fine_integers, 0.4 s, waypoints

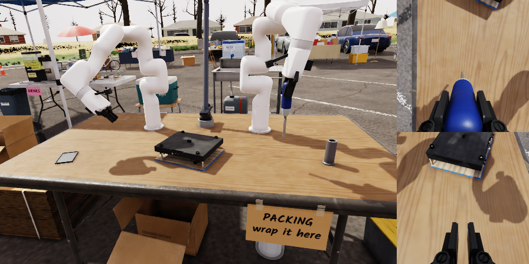R 421 -391 188, -1 71 -71, 100 1 -1, 12. L 478 400 326, 1 -20 -98, -100 -10 1, 36. Camera 1441 247 524, -91 -19 -36, -19 98 -5
42071,-39062,18800,-17537,-17577,-7211,1200,47786,40012,32610,22173,-20073,2171,3567

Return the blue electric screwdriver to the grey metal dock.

42073,-39061,18806,-17538,-17578,-7208,1200,46443,48073,32575,23258,-18931,2334,0
